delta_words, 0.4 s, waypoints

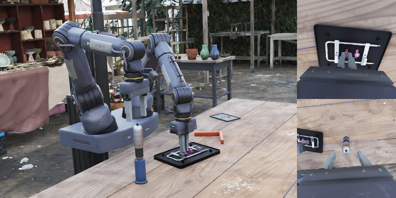R -61 335 1305, 0 100 0, -58 0 -81, 70. L 118 544 1529, 0 100 1, 77 -1 64, 9. Base. Camera 583, -1 21 98, 100 6 0

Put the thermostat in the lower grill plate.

R right 0 L left 3 down 1 near 1 tipaway 0 close 9
